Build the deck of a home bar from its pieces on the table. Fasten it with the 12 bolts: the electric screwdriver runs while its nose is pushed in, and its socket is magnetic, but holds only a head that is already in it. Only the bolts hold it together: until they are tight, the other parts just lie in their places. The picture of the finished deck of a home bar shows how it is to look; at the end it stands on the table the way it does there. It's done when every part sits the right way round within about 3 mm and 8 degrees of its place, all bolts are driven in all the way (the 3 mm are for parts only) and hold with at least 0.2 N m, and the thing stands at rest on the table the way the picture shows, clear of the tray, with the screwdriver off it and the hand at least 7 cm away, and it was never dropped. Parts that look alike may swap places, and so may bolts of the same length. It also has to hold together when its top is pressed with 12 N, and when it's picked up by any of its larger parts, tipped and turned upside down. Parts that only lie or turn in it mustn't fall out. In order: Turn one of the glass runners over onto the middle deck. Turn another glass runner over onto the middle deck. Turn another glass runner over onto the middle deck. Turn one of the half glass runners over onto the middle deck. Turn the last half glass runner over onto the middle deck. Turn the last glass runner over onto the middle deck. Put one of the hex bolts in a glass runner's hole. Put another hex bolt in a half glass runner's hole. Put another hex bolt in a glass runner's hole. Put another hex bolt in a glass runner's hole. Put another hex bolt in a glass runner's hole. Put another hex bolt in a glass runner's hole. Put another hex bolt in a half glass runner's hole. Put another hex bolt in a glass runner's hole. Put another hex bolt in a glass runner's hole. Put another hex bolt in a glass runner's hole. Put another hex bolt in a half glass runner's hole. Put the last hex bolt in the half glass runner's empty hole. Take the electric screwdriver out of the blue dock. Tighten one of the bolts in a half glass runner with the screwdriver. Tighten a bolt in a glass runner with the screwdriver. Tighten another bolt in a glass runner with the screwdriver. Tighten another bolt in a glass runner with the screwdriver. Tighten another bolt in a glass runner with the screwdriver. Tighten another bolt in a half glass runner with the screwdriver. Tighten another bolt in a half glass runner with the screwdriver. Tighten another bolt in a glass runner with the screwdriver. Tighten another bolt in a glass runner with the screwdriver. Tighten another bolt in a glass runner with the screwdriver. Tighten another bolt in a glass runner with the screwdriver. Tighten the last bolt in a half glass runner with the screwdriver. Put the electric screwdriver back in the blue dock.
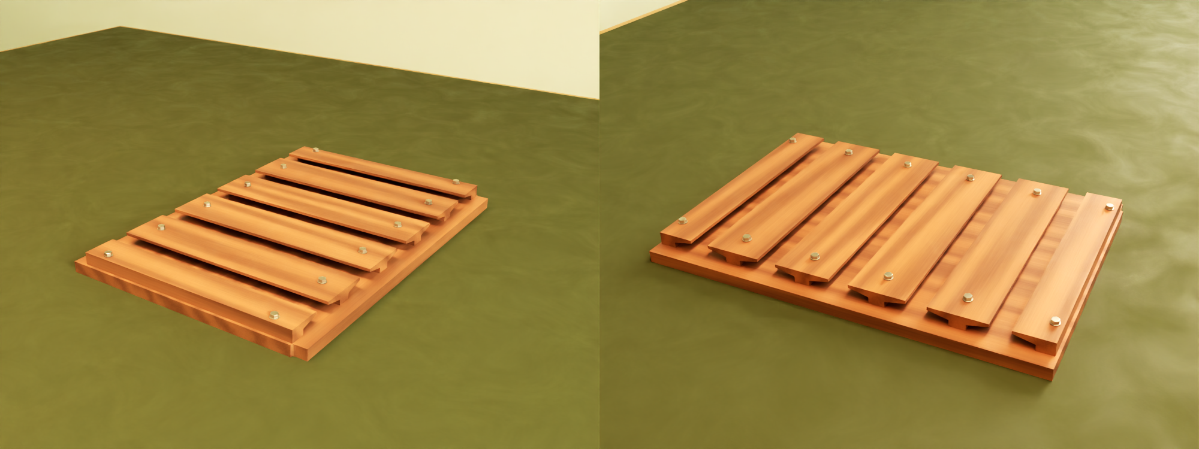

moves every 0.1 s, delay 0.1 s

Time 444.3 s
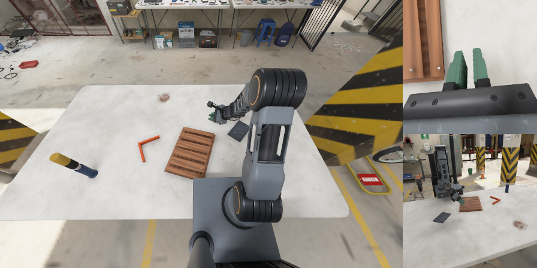C557 R515659377440572537518468593013e542554308

R542509498494514512500
R542511496495514512500
R541513493495514512500
R540514491495514512500
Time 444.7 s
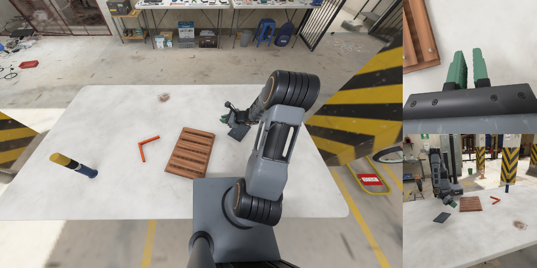C557 R533663376436563544542481589013e553558311

R538518488494514512500
R535523486494513512500
R528525486496510509500
R518524490498507506500
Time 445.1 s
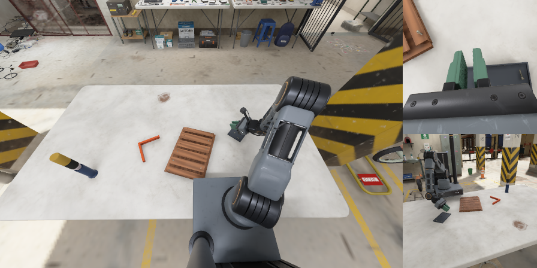C557 R547669372435557551559495581013e565564313

R509521494499504503500
R503516498
hold
R500502500
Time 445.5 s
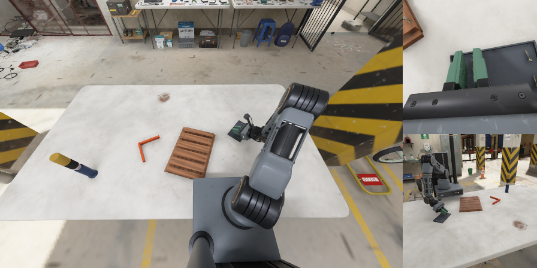C557 R551678369436554554564500577013e571571316

hold
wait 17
R500501500
R500503500
R500505500
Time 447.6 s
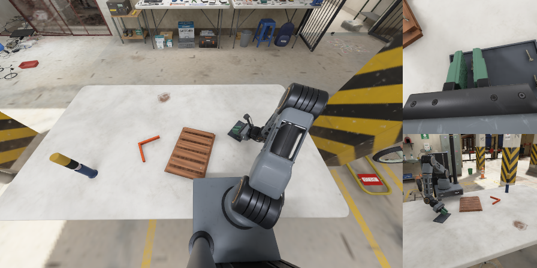C557 R552679369436554554564500577013e571572316

R500505500
R500504500
R500503500
R500502500
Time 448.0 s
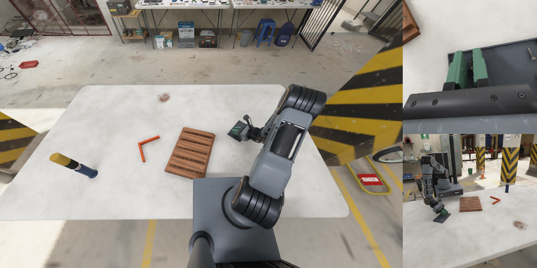C557 R552680369436554554564500577013e571573317

hold
R500500500499500500487
hold
hold
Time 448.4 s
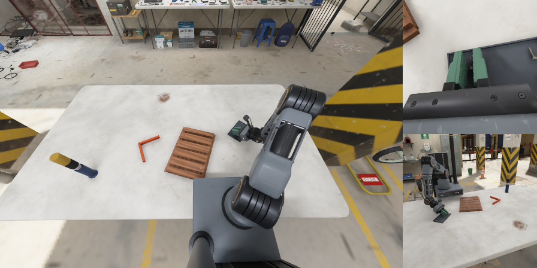C557 R552681369436555554564501577013e571574318

hold
hold
hold
hold
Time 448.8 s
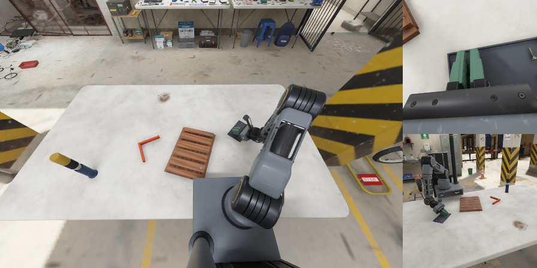C557 R552681369436555553564501577006e571574317

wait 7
R500498500
R500494500
R497488499500500499500
R491482498499499496500
R481479496496498492500
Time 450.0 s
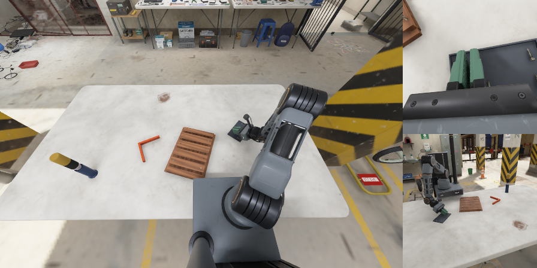C557 R551679369436555553564500577006e570572316

R469480493493496488500
R461485491492495486500
R458490491491495484500
R458493491491495484500
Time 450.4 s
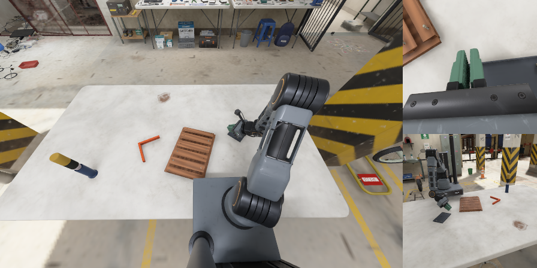C557 R540671366443569546560497580006e558559311

R457494491491495484500
R458495490491495485500
R461496490491495485500
R466497491493495486500
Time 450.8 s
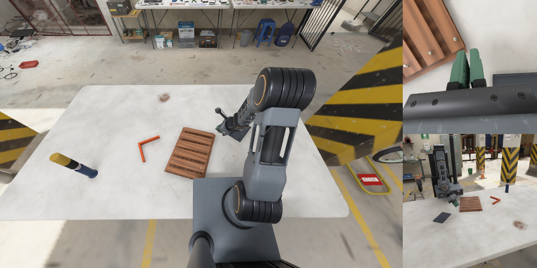C557 R523669362459585532553494584006e542552305

R471497492494497489500
R474498493494497490500
R476500494494497491500
R476501494495497490500
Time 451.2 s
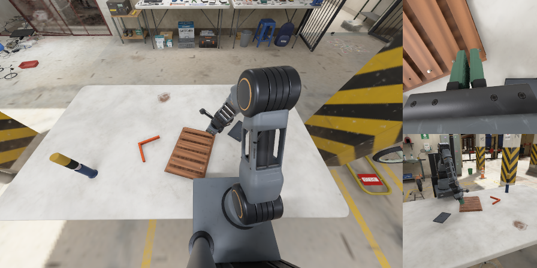C557 R510668358473594521547493588006e532550302

R473501492494497489500
R469500492493497488500
R464500491492496486500
R462501490492496485500
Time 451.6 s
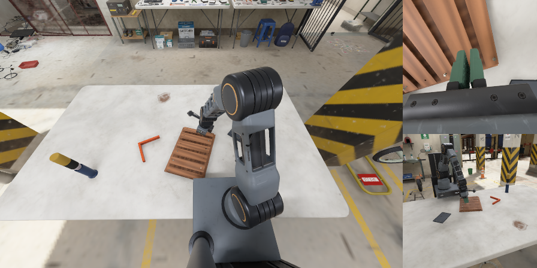C557 R499668356488599512541493591006e523551301

R461502489491496484500
R461504488491495484500
R461505488491495484500
R462507488492495484500
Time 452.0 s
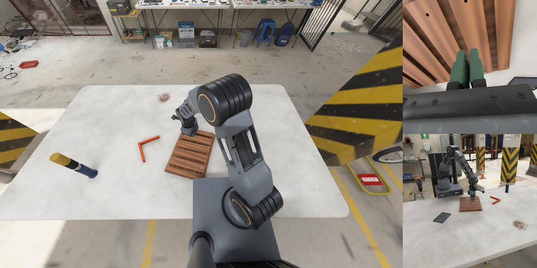C557 R483668351511599501534496594006e510557302

R463509489492496485500
R469512490492496487500
R479514493494497492500
R488515496497498495500
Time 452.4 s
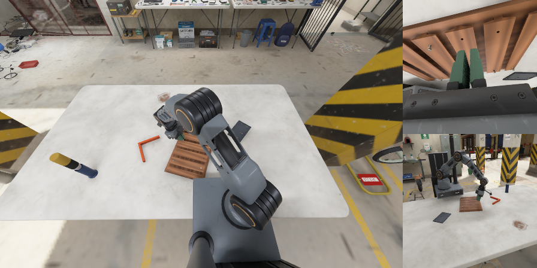C557 R468672347533594491528499596006e496569305

R495513499
R499509500
R500504500
hold
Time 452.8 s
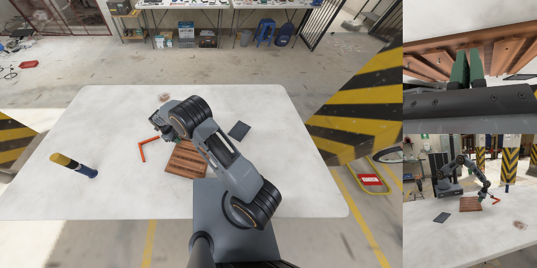C557 R465677346537592489526501597006e492576306

hold
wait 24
R500501501
R500502501
R500503501
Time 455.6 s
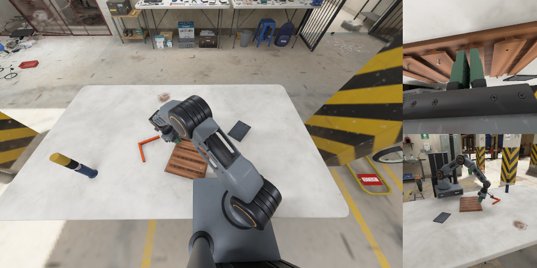C557 R465678346537592489526501597006e492576306

R500503500
R500502500
R500502500
R499502500
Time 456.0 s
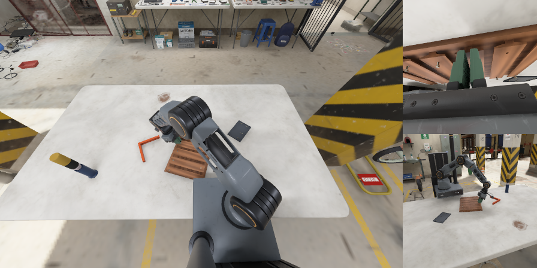C557 R465679346537592489526501597006e492576306

R499502500
R500502500
R500502501
R500502501500500500514
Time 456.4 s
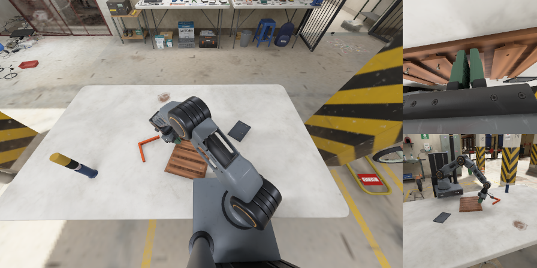C557 R464679346537592489526501597006e491577307

R500501500500500500504
hold
hold
hold
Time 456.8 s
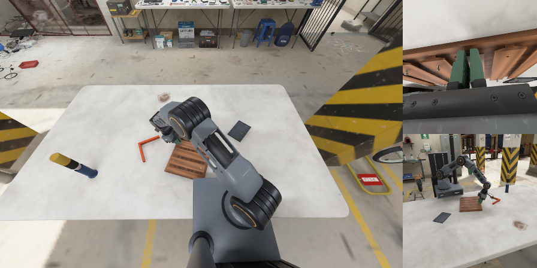C557 R464680346537592489526501597006e491578307

hold
hold
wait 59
R500499500
R501495500
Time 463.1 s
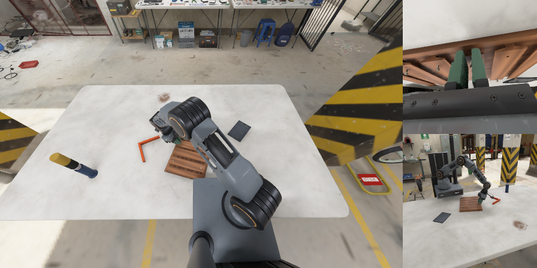C557 R464680346537592489526501597010e491578307

R503490501500500501500
R510483502502501504500
R519480505504502507500
R532482507506503512500
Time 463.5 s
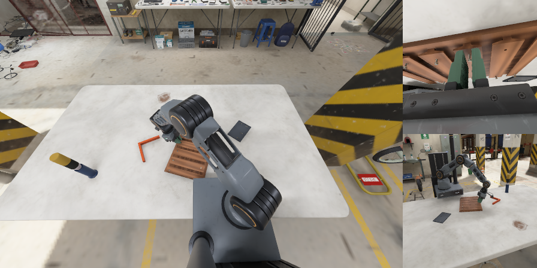C557 R466676347535593490526500596010e494574306

R542488510507504515503
R546491511508504517500
R546493511508504517500
R546494509508504517500
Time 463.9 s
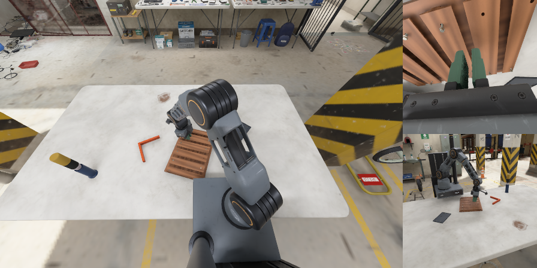C557 R482671350515599498531497595013e508560304

R545496508508503516500
R544497508508503515500
R541498508507503514500
R538498508506503513500
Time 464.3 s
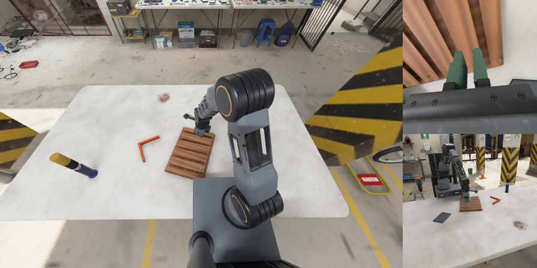C557 R498669353493599508536495593013e523552302

R534498508506503512500
R532499507506502511500
R533500507506502511500
R537501508506503513500
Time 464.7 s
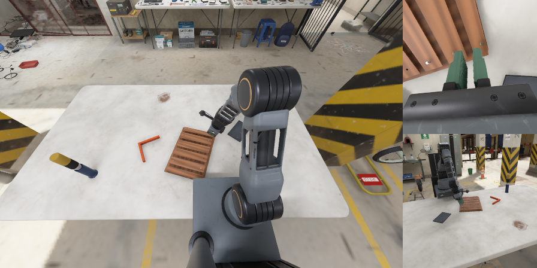C557 R515668357473595518542495591013e535550302

R542502508507503515500
R546503510508503516500
R547503511509504517500
R547505511509504517500
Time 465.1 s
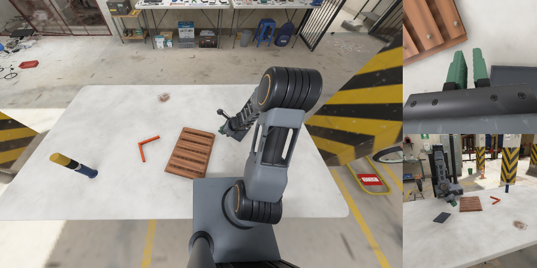C557 R531669360455585528547496588013e548553305

R546506510508504516500
R547509510508504516500
R544511509508503516500
R536512507506503513500
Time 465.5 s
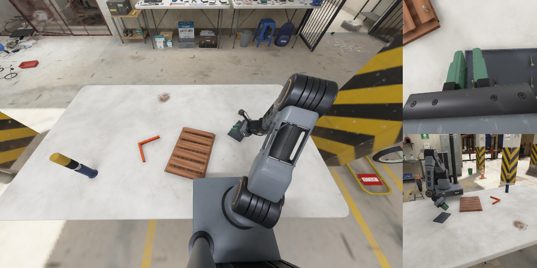C557 R551671365438567540553498585013e566562310

R525512504504502509500
R514513502
R506511501501500502500
R502506500
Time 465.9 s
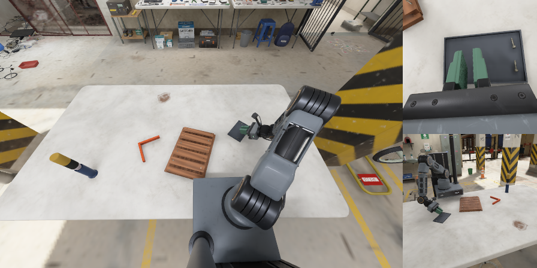C557 R562676367431555546556500583013e577573313

hold
R500500500
hold
hold
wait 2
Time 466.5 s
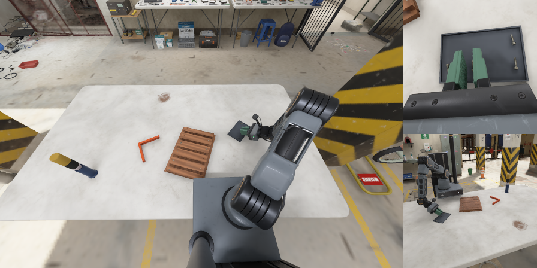C557 R563678367430555546556501583013e578574314

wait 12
R500501500
R500503500
R501505500
R501506500
R501505500
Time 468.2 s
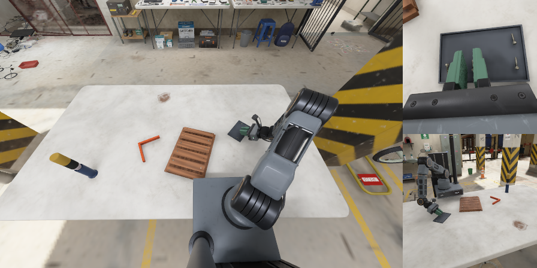C557 R563679367430555546556501583013e578575314

R501504500500501500500
R500503500
hold
R500501500
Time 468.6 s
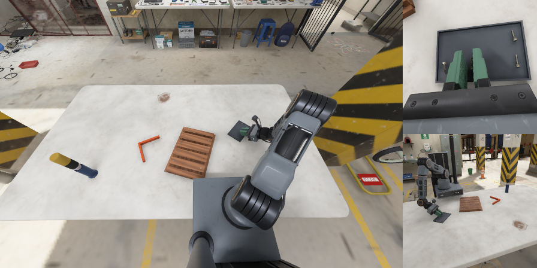C557 R563681367430554547556500583013e579576315

R500500500500500500487
R500500500
hold
hold
hold
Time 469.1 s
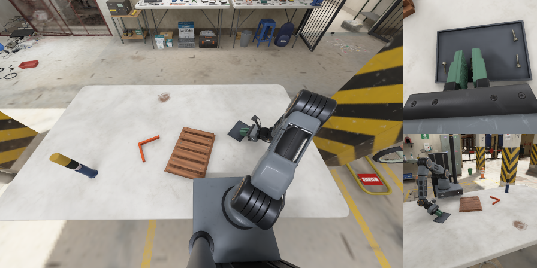C557 R563681367430554547556501583007e579577315

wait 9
R500499500
R500495500
R498488499500499499500
R492480495498499496500
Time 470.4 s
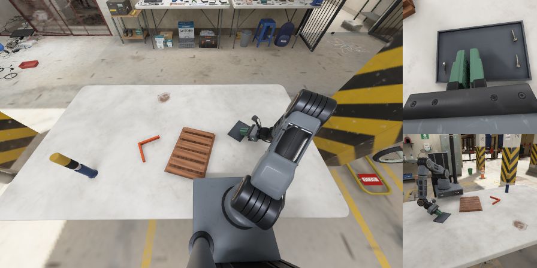C557 R563680367430554547556501583006e579576315

R484476490496498492500
R473479483494496487500
R467484479492495484500
R464488476492495483500
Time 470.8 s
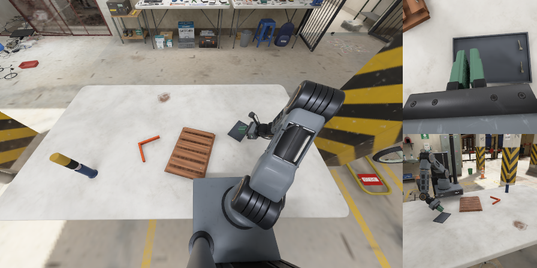C557 R557672363436564542554498584006e570564310

R465491475492496483500
R467494475491496483500
R466495475491495482500
R464497475491495482500
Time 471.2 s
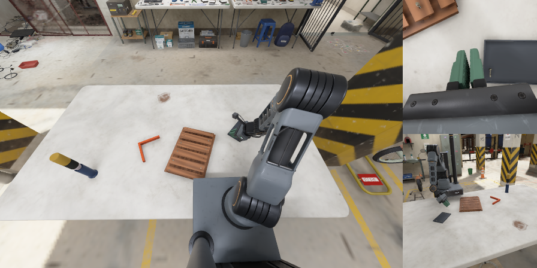C557 R543668353452583530548496588006e555551302

R465498476491495483500
R468499478492496484500
R472500481493496486500
R475501482494497488500
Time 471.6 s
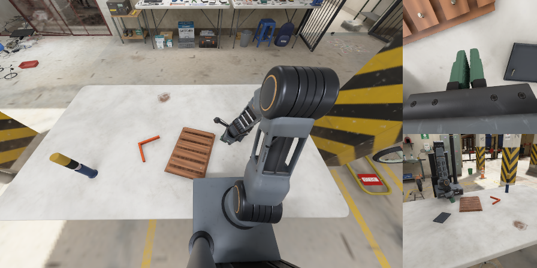C557 R529667343473595516540495592006e541545294

R478501484494498489500
R477502483494498489500
R474503482493497487500
R469504479492496485500
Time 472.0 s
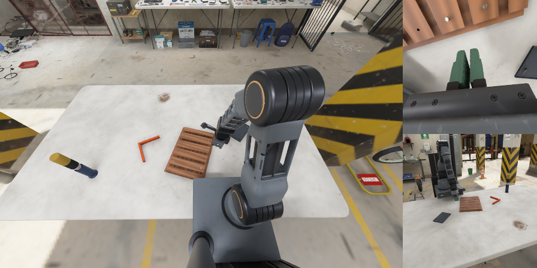C557 R519668335490599508535496594006e533544291

R467506478492496484500
R467509476493496483500
R471512479493497485500
R478515484494498489500
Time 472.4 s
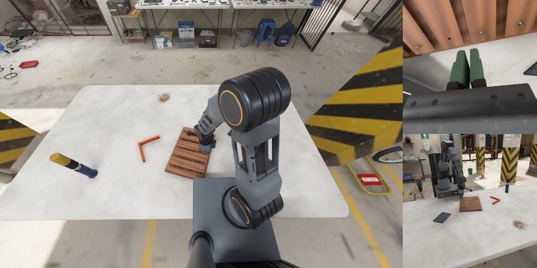C557 R506670326514599498529498596006e521547292

R488516490496499494500
R495514495
R499510499
R500505501500500500500
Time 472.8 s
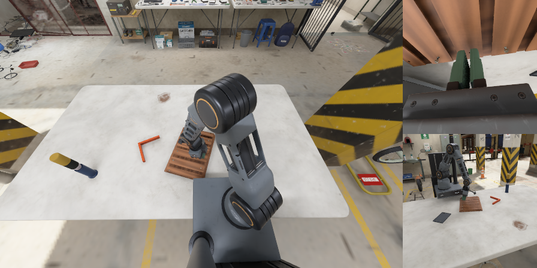C557 R500676322525597493526501597006e511552295

hold
hold
hold
hold
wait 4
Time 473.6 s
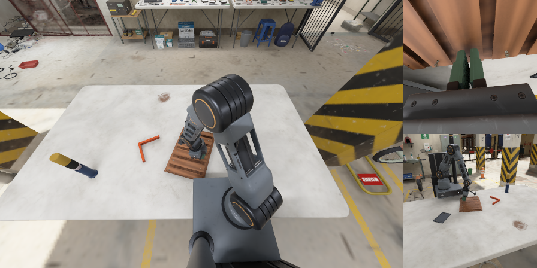C557 R500677322525597493526501597006e510553296

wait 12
R501501499
R501502499
R500503500
R500502500
R500502500
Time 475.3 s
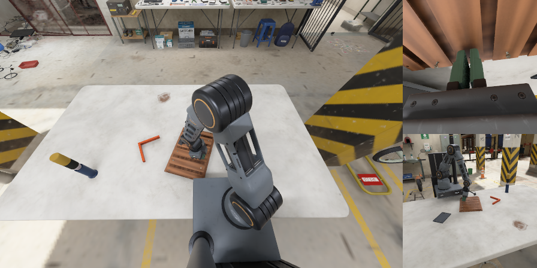C557 R500678322525597493526501597006e510553297

hold
R499502500
hold
R500502501
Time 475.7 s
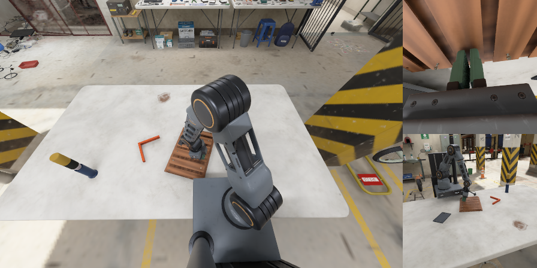C557 R500679322525596492526501597006e510554297

R500502501500500500514
R500501501500500500504
R500500500
hold
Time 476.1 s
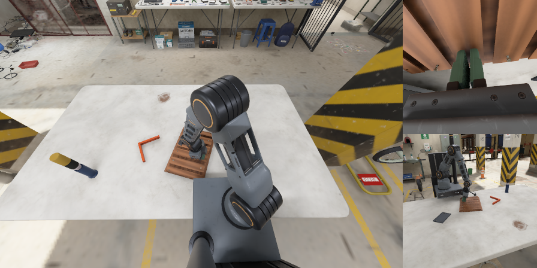C557 R500680322525596492526501597006e509555297

hold
hold
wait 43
R500496499
R501491500
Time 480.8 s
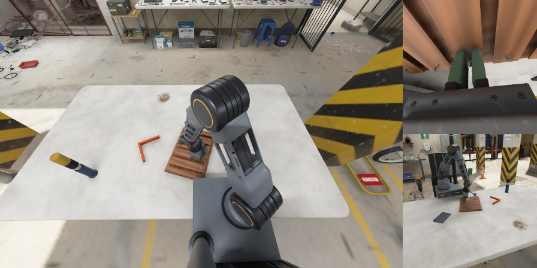C557 R500680322525596493526501597010e509554297

R505484505502501503500
R512479512503502506500
R521480521505504510500
R529485529508505513500
